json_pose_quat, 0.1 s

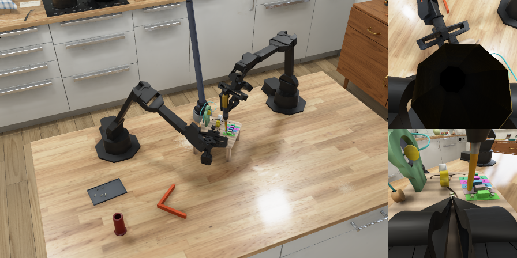R 268 -43 108, -68 62 -40, 67 74 1, 2. L 263 -2 229, 16 -43 -89, -94 -33 -1, 28. Camera 1589 -671 1310, -73 28 -63, 37 93 -1
{"right": {"position": [0.268, -0.043, 0.108], "rotation": [0.511, -0.299, -0.780, -0.203], "gripper": 0.002}, "left": {"position": [0.263, -0.002, 0.229], "rotation": [0.133, 0.792, -0.562, 0.198], "gripper": 0.028}}

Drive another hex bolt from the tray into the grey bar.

{"right": {"rotation": [0.512, -0.298, -0.779, -0.205], "gripper": 0.000}, "left": {"position": [0.263, -0.001, 0.228], "rotation": [0.136, 0.791, -0.561, 0.203], "gripper": 0.023}}
